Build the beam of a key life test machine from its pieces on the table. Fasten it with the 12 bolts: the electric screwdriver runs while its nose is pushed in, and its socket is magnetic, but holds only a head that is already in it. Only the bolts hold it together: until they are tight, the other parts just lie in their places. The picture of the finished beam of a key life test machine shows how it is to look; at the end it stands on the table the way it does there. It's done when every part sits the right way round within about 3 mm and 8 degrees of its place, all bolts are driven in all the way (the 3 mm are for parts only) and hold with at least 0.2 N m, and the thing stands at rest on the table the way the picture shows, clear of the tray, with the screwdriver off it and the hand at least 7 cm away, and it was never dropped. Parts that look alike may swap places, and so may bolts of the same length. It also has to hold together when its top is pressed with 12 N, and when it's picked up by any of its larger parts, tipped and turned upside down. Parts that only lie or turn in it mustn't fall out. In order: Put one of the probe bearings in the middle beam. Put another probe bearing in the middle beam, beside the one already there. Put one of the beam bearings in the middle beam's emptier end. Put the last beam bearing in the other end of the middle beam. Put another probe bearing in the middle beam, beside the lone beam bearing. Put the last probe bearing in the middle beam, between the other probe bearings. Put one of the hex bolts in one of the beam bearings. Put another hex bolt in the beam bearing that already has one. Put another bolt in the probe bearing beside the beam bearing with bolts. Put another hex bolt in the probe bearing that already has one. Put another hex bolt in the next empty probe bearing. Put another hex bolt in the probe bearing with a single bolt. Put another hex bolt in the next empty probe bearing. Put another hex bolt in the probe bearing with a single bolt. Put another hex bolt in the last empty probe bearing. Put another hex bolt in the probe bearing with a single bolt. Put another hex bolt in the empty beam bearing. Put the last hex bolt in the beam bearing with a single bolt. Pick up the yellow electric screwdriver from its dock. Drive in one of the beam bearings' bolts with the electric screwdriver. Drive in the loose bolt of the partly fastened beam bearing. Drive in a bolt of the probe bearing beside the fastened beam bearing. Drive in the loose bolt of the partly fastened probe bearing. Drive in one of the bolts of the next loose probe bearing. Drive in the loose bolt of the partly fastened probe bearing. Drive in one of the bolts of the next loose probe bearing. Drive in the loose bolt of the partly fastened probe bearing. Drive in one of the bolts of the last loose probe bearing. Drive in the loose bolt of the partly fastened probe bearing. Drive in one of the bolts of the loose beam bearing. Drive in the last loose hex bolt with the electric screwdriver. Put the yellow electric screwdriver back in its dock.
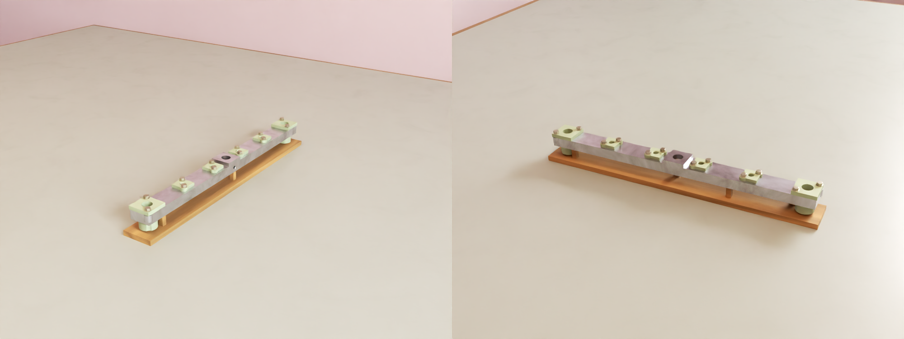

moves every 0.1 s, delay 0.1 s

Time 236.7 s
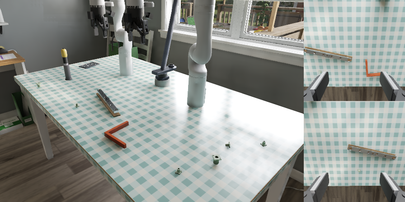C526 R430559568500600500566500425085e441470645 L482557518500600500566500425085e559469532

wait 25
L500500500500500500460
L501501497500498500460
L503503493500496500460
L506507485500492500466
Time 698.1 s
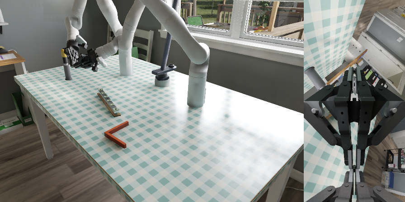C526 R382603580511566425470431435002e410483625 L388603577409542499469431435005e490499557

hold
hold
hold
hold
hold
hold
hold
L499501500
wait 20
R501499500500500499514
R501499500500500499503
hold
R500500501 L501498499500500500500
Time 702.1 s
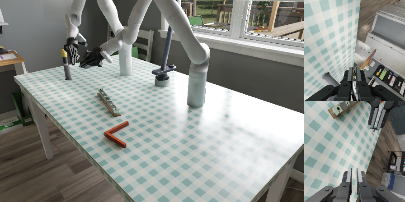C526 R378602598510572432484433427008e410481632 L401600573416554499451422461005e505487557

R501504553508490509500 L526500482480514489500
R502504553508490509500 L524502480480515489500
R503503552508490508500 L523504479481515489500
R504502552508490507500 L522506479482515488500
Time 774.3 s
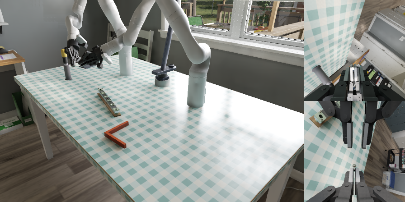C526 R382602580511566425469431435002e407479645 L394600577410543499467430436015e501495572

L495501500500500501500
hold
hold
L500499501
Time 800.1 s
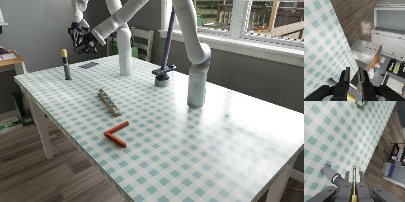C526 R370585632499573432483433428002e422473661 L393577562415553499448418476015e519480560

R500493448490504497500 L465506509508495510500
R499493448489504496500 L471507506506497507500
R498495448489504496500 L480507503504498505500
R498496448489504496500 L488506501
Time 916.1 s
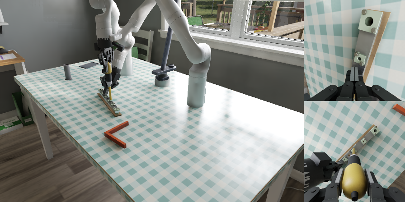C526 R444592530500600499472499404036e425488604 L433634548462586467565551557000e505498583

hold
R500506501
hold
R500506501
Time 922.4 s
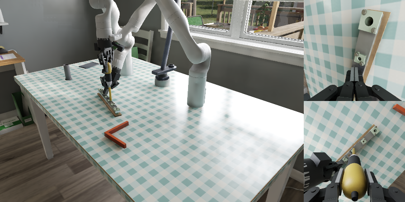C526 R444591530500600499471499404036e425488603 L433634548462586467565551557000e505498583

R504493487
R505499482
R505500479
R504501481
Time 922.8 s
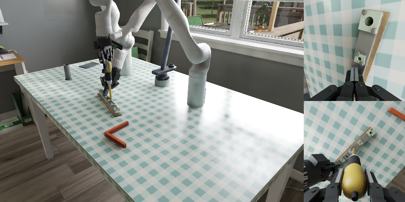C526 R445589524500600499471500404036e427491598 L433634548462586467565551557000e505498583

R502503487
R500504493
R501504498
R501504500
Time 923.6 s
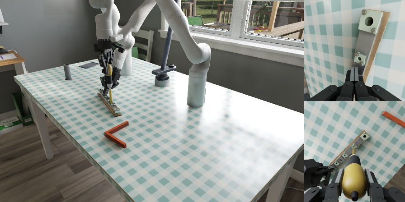C526 R446591519500600499471499404036e427494594 L433634548462586467565551557000e505498583

hold
R500506501
R500506501
hold
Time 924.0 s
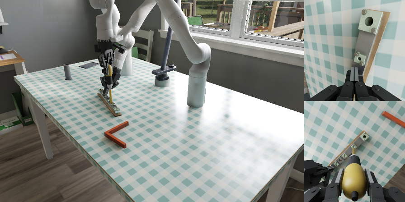C526 R446592519500600499472499404036e427494594 L433634548462586467565551557000e505498583

R500506502
R500506501
hold
hold
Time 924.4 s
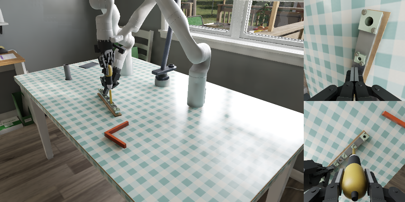C526 R446592519500600499472499404036e427494594 L433634548462586467565551557000e505498583

hold
hold
hold
hold
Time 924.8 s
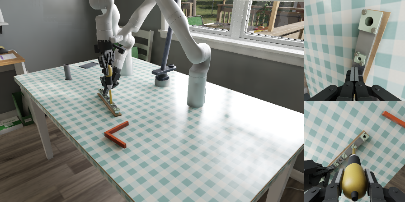C526 R446592519500600499472499404036e427494594 L433634548462586467565551557000e505498583

hold
R500506501
hold
R500507501
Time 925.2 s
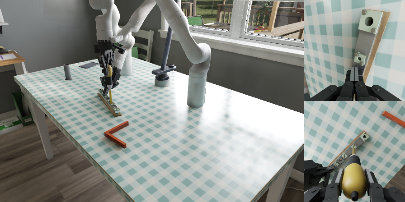C526 R446592519500600499472499404036e427494594 L433634548462586467565551557000e505498583

hold
hold
R500507501
hold
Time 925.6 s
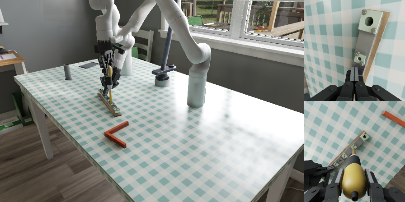C526 R446592519500600499472499404036e427494594 L433634548462586467565551557000e505498583

hold
hold
R500507501
hold
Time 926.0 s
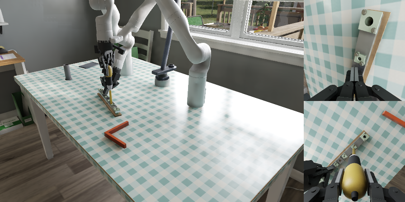C526 R446593519500600499472499404036e427494594 L433634548462586467565551557000e505498583

hold
hold
R500507501
R500507502
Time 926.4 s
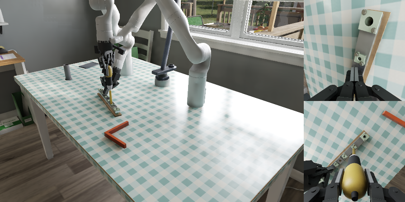C526 R446593519500600499472499404036e427494594 L433634548462586467565551557000e505498583

hold
hold
hold
hold
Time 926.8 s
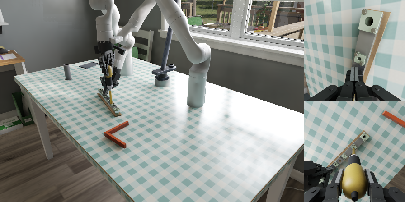C526 R446593519500600499472499404036e427494594 L433634548462586467565551557000e505498583

hold
hold
hold
hold
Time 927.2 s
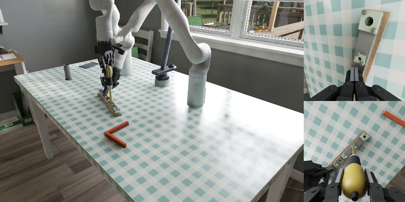C526 R446593519500600499472499404036e427494594 L433634548462586467565551557000e505498583

hold
hold
hold
hold
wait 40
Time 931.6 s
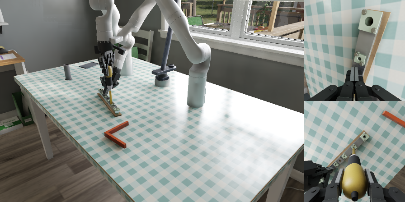C526 R446593519500600499472499404036e427494594 L433634548462586467565551557000e505498583

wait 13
R500504501
R500502501
R500498500
R501494500
R501492501
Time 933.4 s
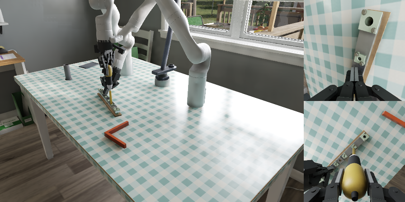C526 R446592519500600499471499404036e427494594 L433634548462586467565551557000e505498583

R502488501
R504490499
R506496498
R508499497
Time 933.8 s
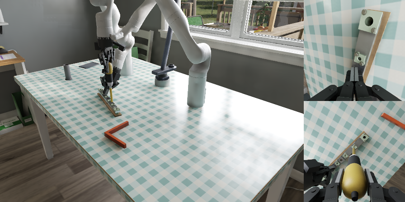C526 R448589519500600499472500404036e428494594 L433634548462586467565551557000e505498583

R507500497
R505503498
R503504498
R502503499
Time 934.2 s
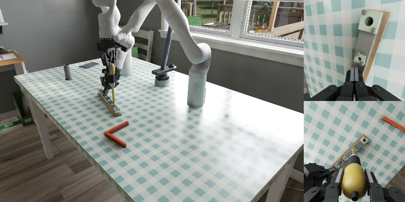C526 R450590518500600499471499404036e429494593 L433634548462586467565551557000e505498583

R500503500
R500504501
R500505501
R500507501
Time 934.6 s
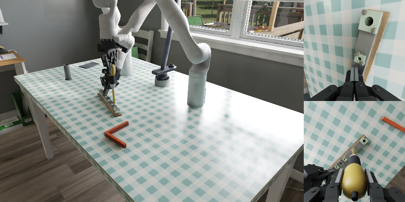C526 R450591518500600499472499404036e430494593 L433634548462586467565551557000e505498583

R500507501
R500507501
hold
R499507501
hold
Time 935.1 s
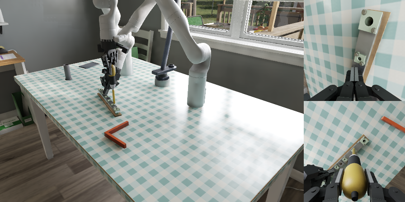C526 R450591518500600499472499404036e429494593 L433634548462586467565551557000e505498583

hold
R501507502
hold
hold
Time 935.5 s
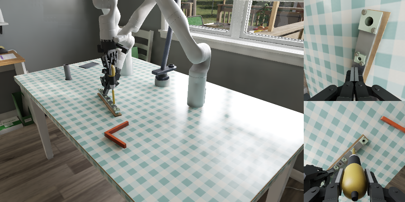C526 R450591518500600498471498404036e429494593 L433634548462586467565551557000e505498583

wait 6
R500508502
hold
hold
R500509502
hold
hold
hold
hold
R500510502
hold
hold
hold
R500511501
hold
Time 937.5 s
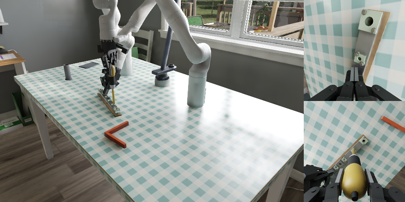C526 R450592517500600498471498404036e429494593 L433634548462586467565551557000e505498583

hold
R500512502
hold
hold
hold
hold
hold
R500513502
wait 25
R500512502
R500510502
R500507502
R500504502
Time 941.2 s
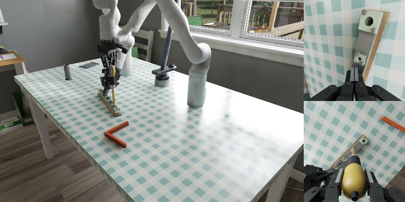C526 R450592517500600498472498404036e429494593 L433634548462586467565551557000e505498583

R501502502
R501500502
R501499502
R500499501
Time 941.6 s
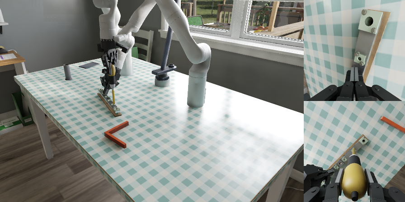C526 R450591518500600498471498404036e430494593 L433634548462586467565551557000e505498583

R500499501
R500499500
hold
R500500499
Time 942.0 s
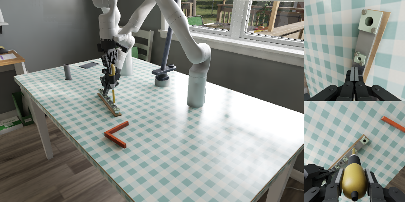C526 R450590518500600499471499404036e429494593 L433634548462586467565551557000e505498583

R500501499
R500502500
R500504501
R500505501
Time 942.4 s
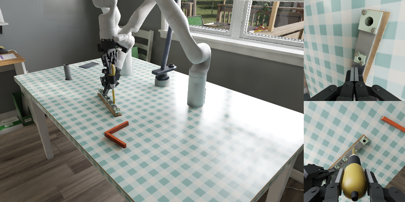C526 R450591518500600499472499404036e430494593 L433634548462586467565551557000e505498583

R500507500
R500507500
R500507500
R500506502
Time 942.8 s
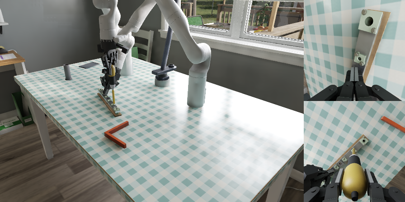C526 R450591517500600498472498404036e430494593 L433634548462586467565551557000e505498583

R500507502
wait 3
R500507502
hold
hold
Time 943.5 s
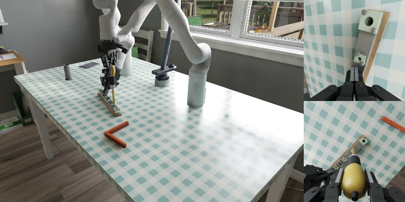C526 R450592518500600498471498404036e429494593 L433634548462586467565551557000e505498583

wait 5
R501507502
R501508502
hold
R500508502
R500509502
hold
R500510502
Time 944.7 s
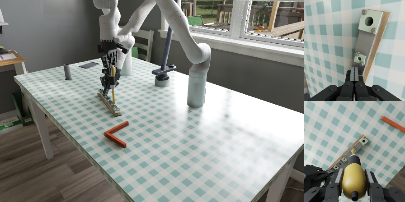C526 R450592517500600498472498404036e430494593 L433634548462586467565551557000e505498583

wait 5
R500511501
hold
hold
hold
R500512502
